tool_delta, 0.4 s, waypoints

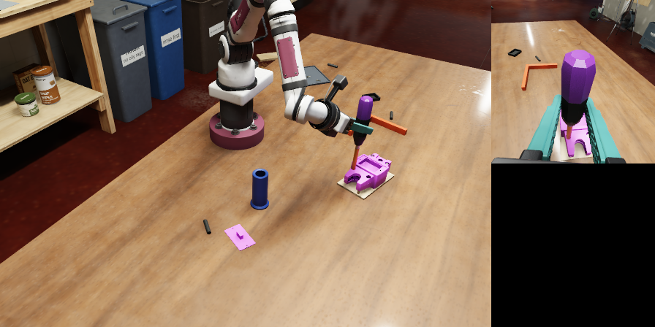R 289 590 924, 72 50 48, 55 0 -83, 32. Camera 1528, 0 61 79, 100 0 0

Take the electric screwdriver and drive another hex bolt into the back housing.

R495500503500500500468
